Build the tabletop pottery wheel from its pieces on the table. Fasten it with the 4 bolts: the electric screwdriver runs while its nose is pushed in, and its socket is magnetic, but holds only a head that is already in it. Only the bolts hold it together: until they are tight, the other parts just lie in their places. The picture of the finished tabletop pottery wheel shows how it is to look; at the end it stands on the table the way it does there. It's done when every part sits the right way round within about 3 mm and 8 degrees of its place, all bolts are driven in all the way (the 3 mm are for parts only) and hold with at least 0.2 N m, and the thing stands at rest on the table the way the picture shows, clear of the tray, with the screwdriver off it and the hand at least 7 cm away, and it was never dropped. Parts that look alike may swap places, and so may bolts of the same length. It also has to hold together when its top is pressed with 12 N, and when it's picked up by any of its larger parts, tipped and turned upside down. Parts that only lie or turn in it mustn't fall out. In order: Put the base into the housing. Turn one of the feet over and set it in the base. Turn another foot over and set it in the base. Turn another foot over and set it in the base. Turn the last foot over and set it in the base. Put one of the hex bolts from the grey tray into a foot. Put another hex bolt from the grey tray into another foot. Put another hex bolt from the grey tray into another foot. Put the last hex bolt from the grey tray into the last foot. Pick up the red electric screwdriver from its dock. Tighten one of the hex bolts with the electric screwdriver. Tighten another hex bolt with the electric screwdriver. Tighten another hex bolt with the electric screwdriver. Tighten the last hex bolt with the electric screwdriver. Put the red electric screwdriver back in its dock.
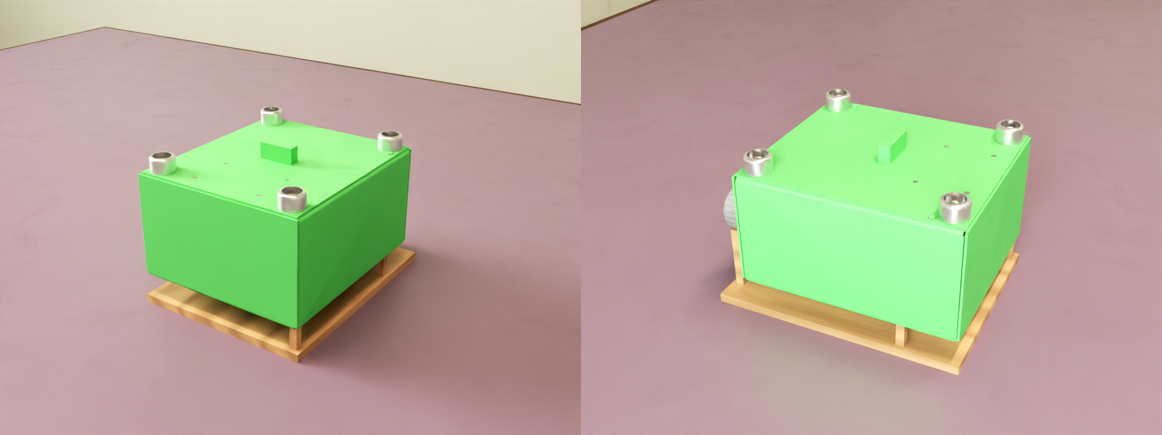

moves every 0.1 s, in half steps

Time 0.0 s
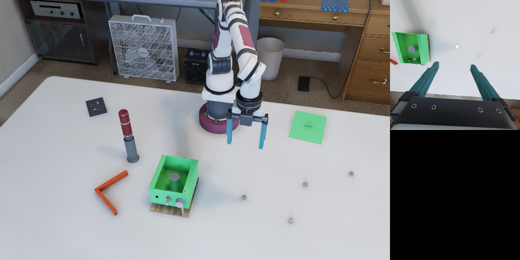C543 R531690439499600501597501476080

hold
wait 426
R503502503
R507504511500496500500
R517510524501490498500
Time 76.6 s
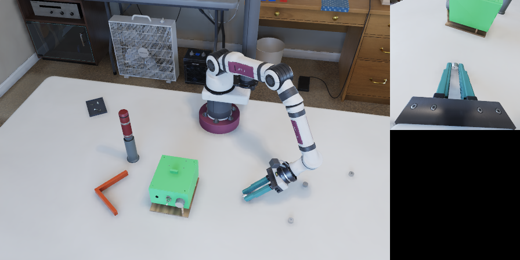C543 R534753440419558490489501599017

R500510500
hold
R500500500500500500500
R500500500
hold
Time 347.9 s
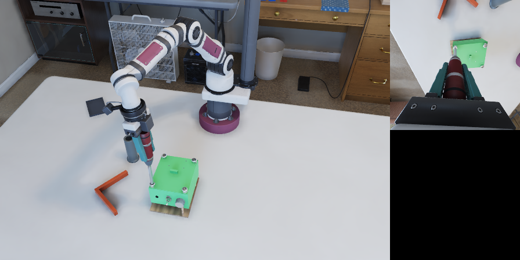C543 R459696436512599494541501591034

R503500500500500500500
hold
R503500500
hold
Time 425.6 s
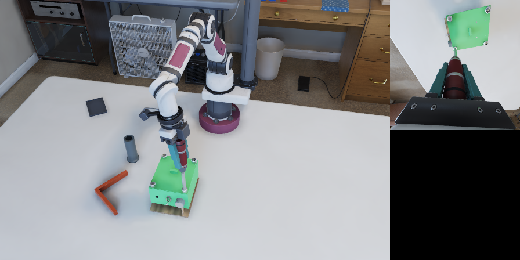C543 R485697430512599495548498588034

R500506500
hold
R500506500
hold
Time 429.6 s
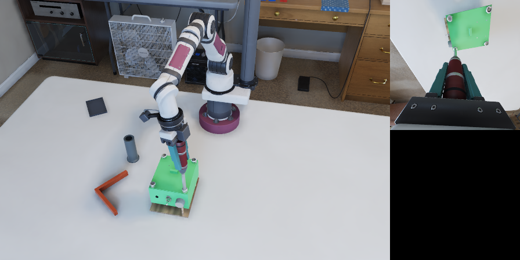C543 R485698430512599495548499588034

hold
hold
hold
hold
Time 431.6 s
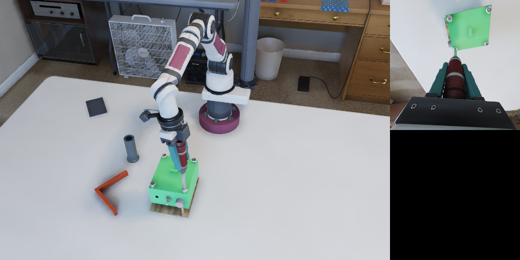C543 R485699430512599495548498588034

hold
hold
hold
hold
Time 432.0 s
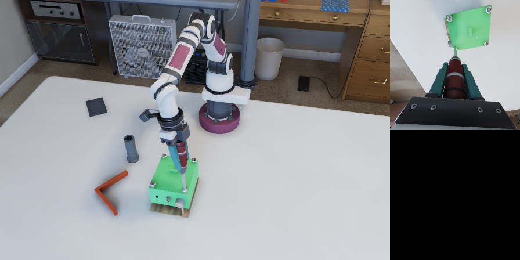C543 R485698430512599495548499588034

hold
hold
hold
hold
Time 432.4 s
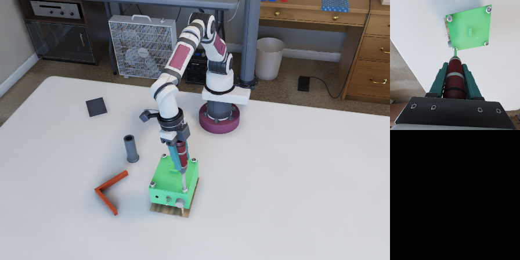C543 R485698430512599495548498588034

hold
hold
hold
hold
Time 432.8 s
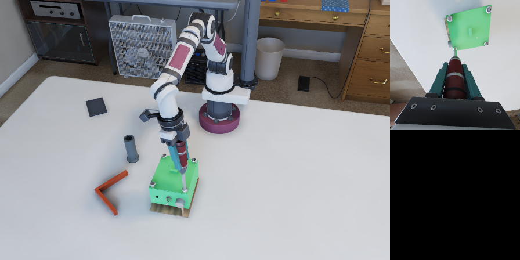C543 R485699430512599495548499588034

hold
hold
hold
hold
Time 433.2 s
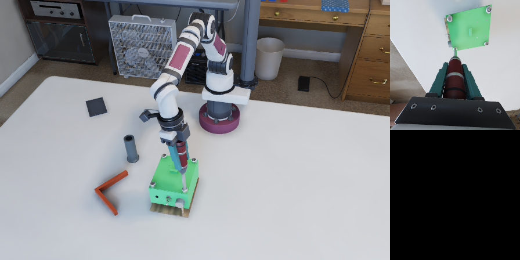C543 R485699430512599495548499588034

hold
hold
hold
hold
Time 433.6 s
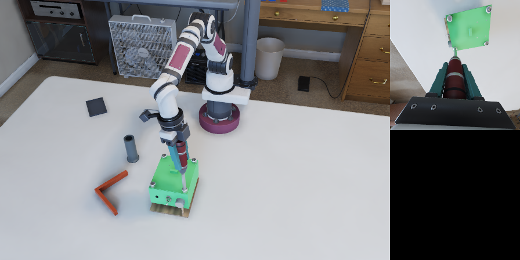C543 R485699430512599495548499588034

hold
hold
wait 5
R500504500
R500496500
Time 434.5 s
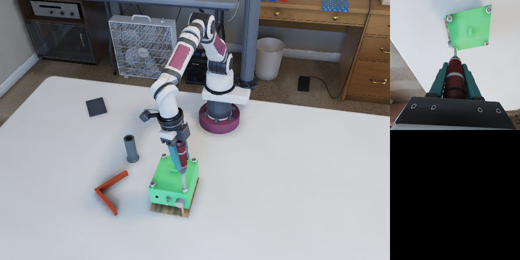C543 R485698430512599495548499588034

R500486500
R500478503
R502470510
R506472528
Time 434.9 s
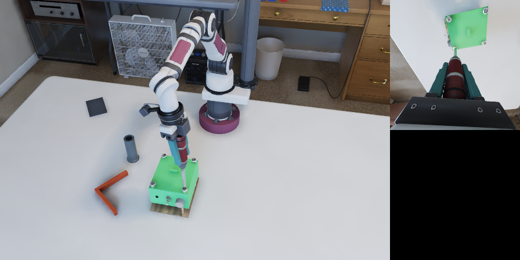C543 R485694431512599495548499588034

R512474548
R519474569499500502500
R524476586
R524482591
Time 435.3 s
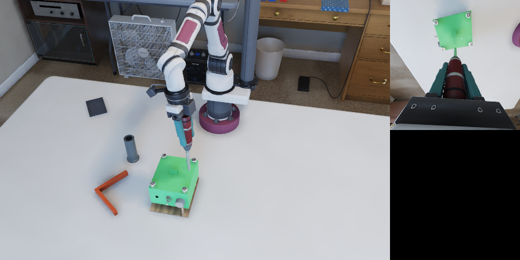C543 R489689447511599493549501587034

R522492584
R519502569
R515508551502500501500
R509514528
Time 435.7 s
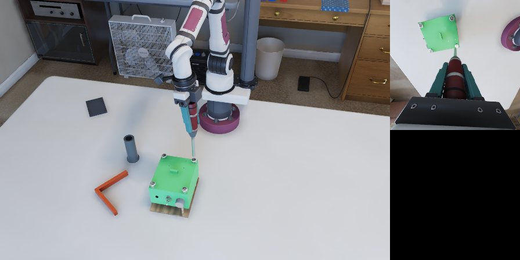C543 R493690460511599493549501587034

R502514510
R500510503
R500504500
R498502499
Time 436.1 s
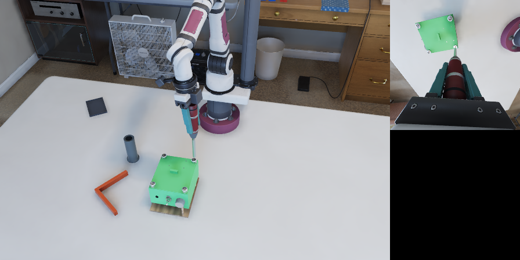C543 R493692460511599494549500587034

hold
hold
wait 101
R500500500
R497504503
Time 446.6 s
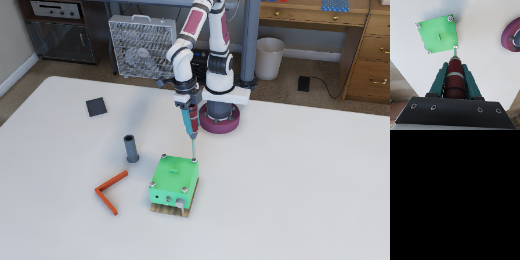C543 R493693460511599493549501587034

R496508505
R496508505
R497508503
hold
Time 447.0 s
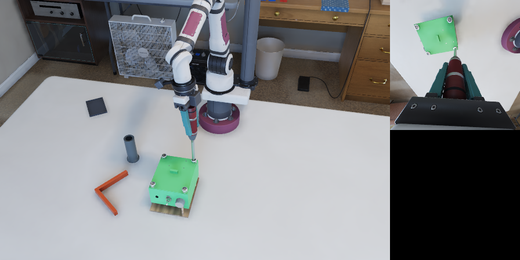C543 R492695461511599493549500587034

R500502500
R500504500
R500504500
R501502498
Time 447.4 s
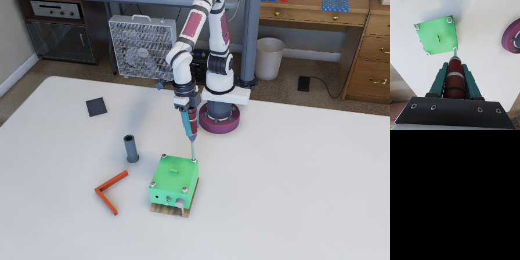C543 R492696461511599494549500587034

R503502497
hold
R503498500
hold
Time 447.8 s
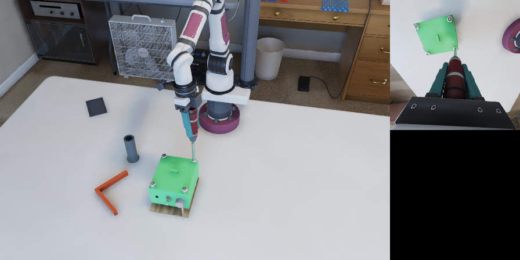C543 R492696461510599494549501587034

hold
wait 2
R500500500
hold
R500500500
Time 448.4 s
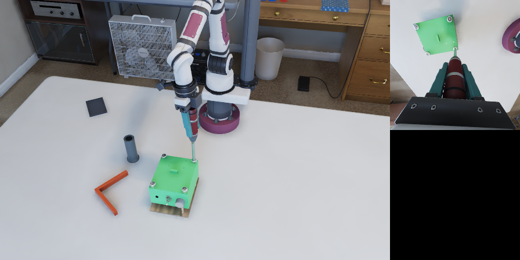C543 R492696461510599494549501587034

R500500500
hold
hold
hold
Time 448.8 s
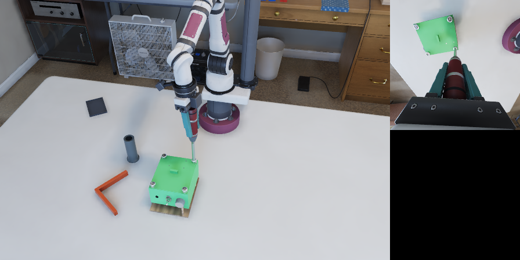C543 R492696461510599494549501587034

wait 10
R500502500
hold
R500506500
hold
R500506500
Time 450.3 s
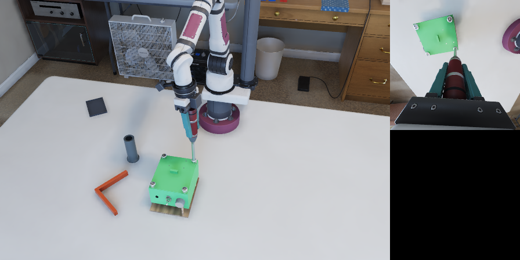C543 R492697461510599494548501587034

R502508501
hold
hold
R500506500
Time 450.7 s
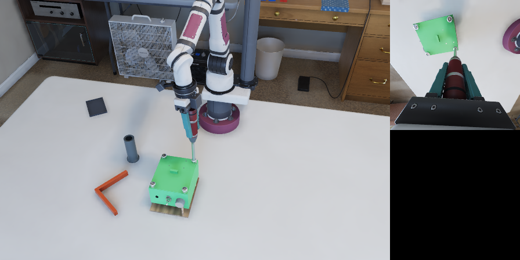C543 R492697461510599493548501587034

hold
hold
hold
R502506501
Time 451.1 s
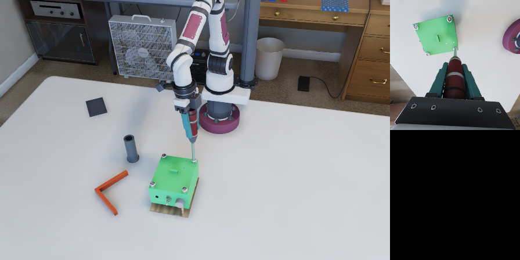C543 R492697461511599493548501587034

hold
hold
R500506500
R500508500
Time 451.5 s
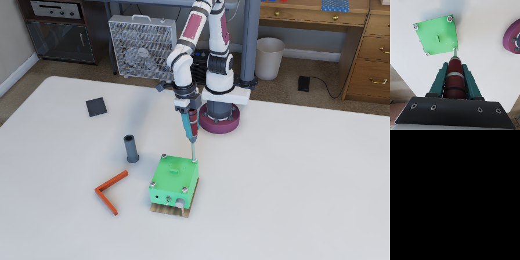C543 R492697461511599493548501587034

hold
hold
hold
hold
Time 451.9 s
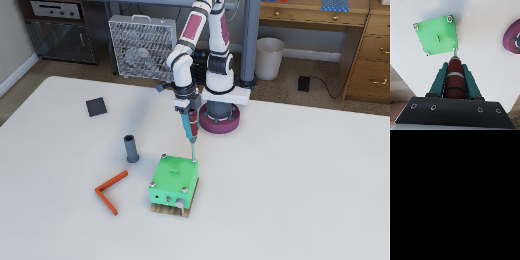C543 R492698461511599493549501587034

hold
hold
R500506500
hold
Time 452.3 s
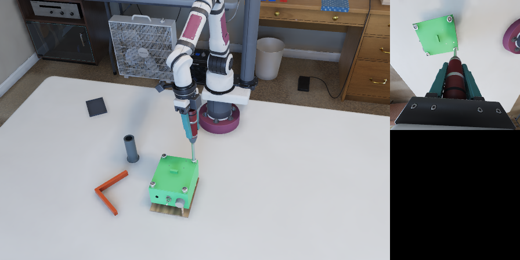C543 R492698461511599493548501587034

R500506500
hold
hold
R500506500
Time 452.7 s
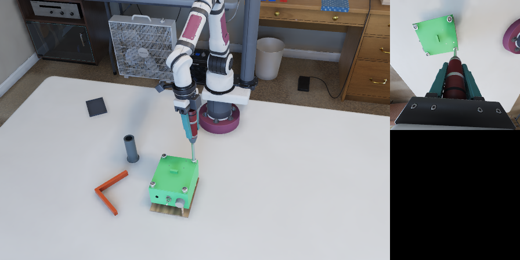C543 R492698461511599493548501587034

hold
R501506498
hold
hold
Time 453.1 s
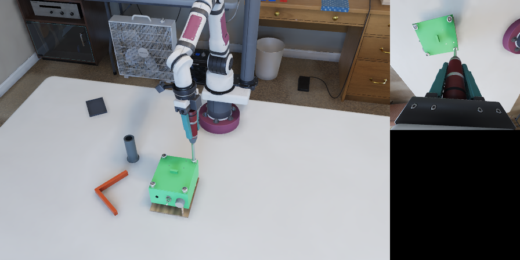C543 R492698461510599494549500587034

R500506500
R500508500
hold
hold
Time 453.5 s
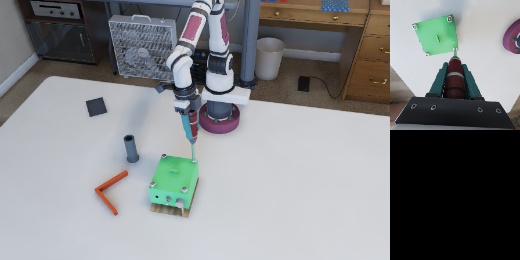C543 R492698461511599494549500587034

hold
hold
R502506501
hold
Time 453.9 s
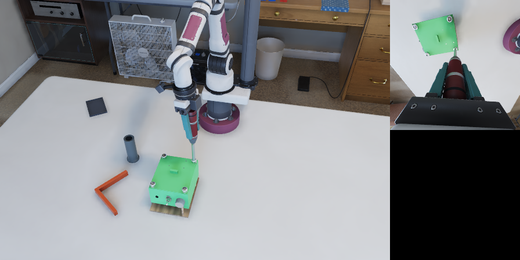C543 R492698461510599493549501587034

R500506500
hold
hold
hold
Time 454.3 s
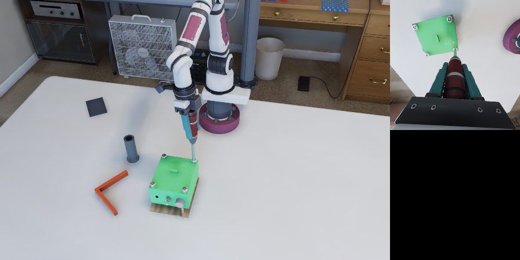C543 R492698461511599494548500587034

hold
hold
hold
hold
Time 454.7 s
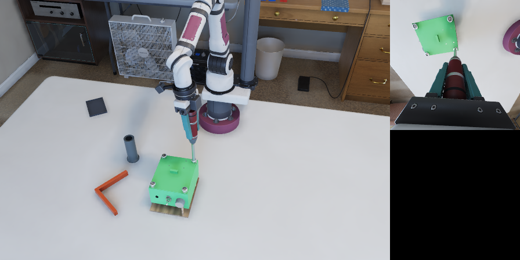C543 R492698461511599494547500588034

hold
hold
hold
hold
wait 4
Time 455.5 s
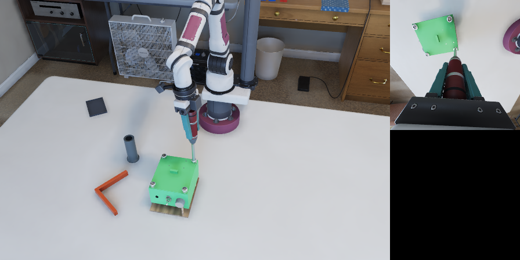C543 R492698461511599494548500587034

hold
hold
hold
hold
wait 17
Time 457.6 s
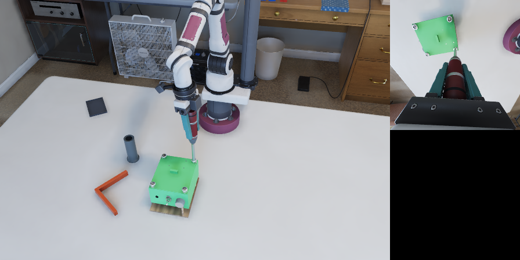C543 R492698461511599494548500587034

hold
hold
hold
hold
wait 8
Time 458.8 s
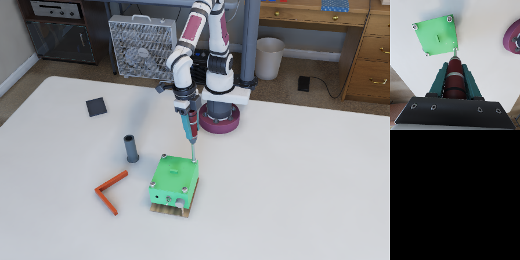C543 R492698461511599494548500587034

hold
hold
hold
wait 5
R500498500
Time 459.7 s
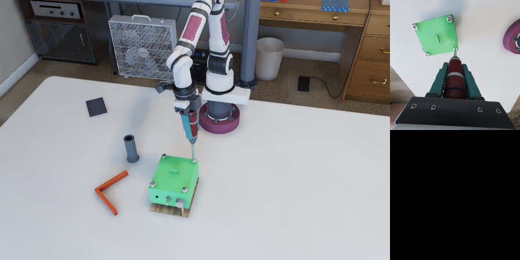C543 R492698461511599494548500587034

R499486502
R499478502
R495470503
R475468506
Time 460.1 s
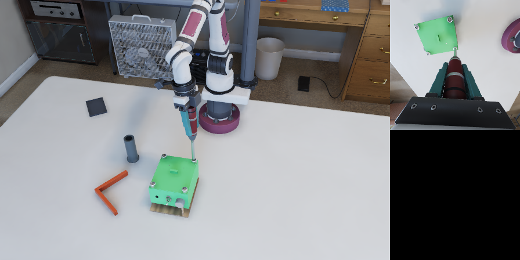C543 R492694461511599493549501587034

R448472510
R426476515502500501500
R411482518
R417490518
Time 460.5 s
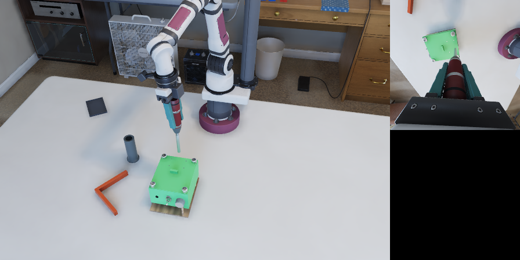C543 R477689464511599494548500587034

R431500516
R456510511
R479516504
R494516501
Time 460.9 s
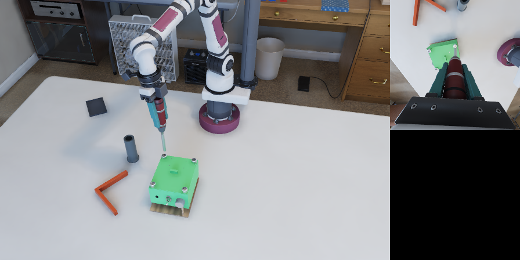C543 R467691466511599494548500587034

R497508500500500500500
R498502499
R500500500
hold
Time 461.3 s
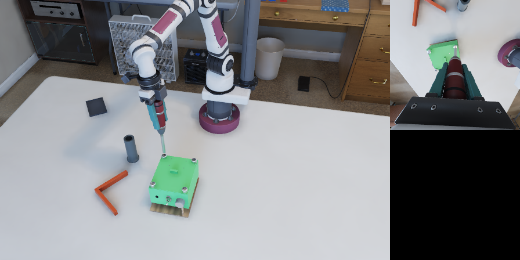C543 R467693466511599494548500588034

hold
hold
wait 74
R500500500
R497506500
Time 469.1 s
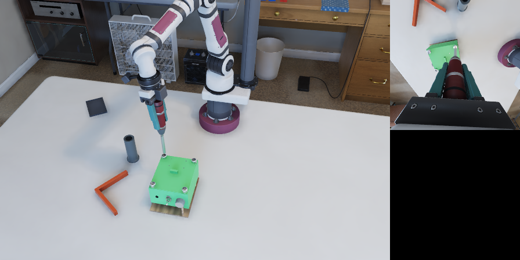C543 R467693466511599494548500588034

R494510501
R494508501
R497504500
R500502500
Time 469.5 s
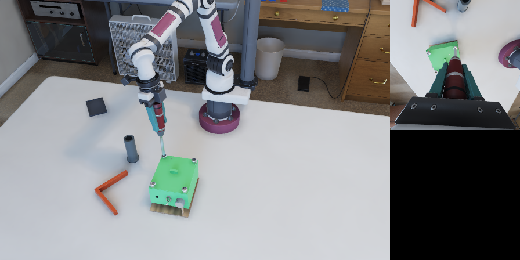C543 R466695467511599494548500588034

R500502500
R500504500
R500504500
R500502500
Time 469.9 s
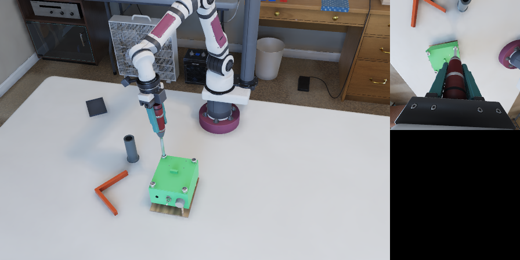C543 R466696466511599494548500587034

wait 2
R501498498
hold
R500498500
hold
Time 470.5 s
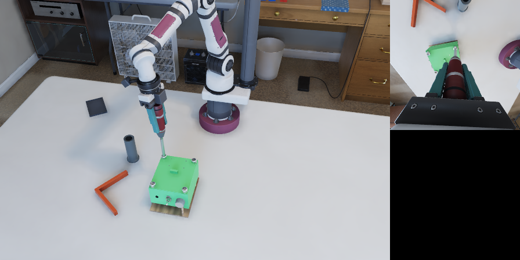C543 R466696466511599494548500588034

hold
R499500502
hold
hold
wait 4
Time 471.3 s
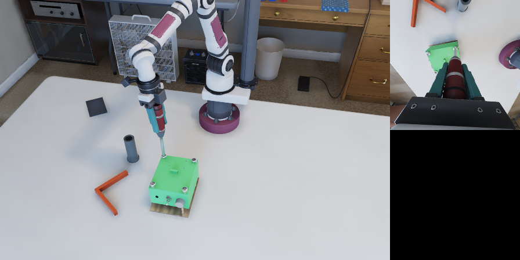C543 R466696467511599494548500588034

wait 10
R500500500
hold
R500502500
R500506500
R500508500
hold
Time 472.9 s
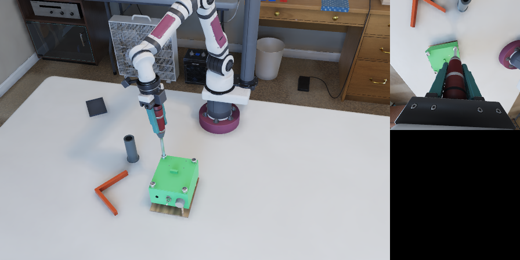C543 R466697467511599494548500588034

R500506500
R500508500
hold
hold
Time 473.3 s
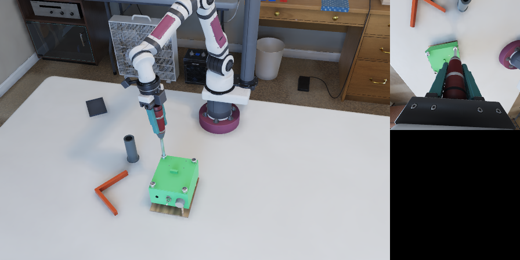C543 R466697467511599494548500587034

hold
hold
R502506501
hold
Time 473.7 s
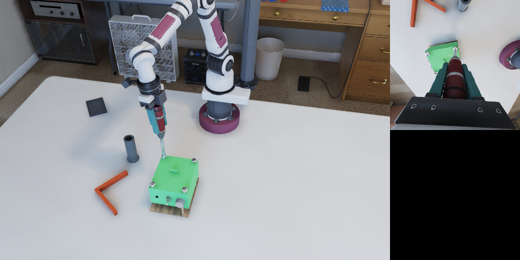C543 R466697467511599494548500588034

hold
R500506500
hold
hold
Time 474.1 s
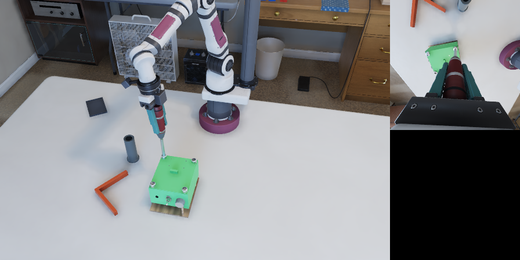C543 R466697467511599494548500588034

hold
R500506500
hold
R500506500
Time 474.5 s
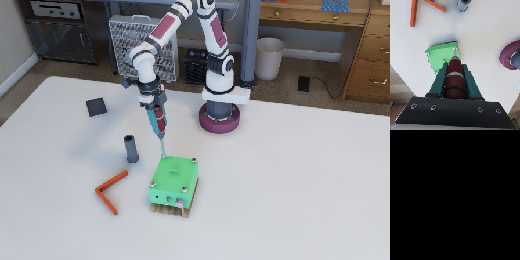C543 R466698467511599494548500588034

hold
R500506500
hold
R500508500
